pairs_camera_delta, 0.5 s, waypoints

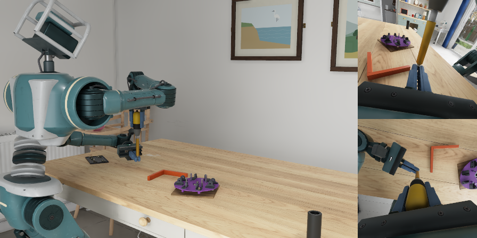R -187 27 1905, 0 99 15, 95 5 -32, 36. L -191 181 1937, 44 34 -83, -89 7 -44, 4. Base. Camera 543, 0 -99 -14

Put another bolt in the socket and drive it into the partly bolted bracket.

R: position x=+0 y=-1 z=+0 grip=-36 | L: position x=+0 y=-11 z=-1 rotation rx=+0.0 ry=+0.0 rz=-0.1 grip=-3 | base forward=+0 left=+0 turn_left=+0.0
